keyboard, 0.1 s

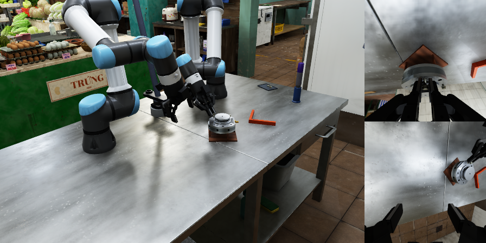R -16 442 1001, 24 94 25, 67 -34 66, 85. L 111 567 1286, 44 80 -41, 74 -7 66, 13. Camera 673, -2 43 90, 100 4 0

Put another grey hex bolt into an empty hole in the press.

L> z14
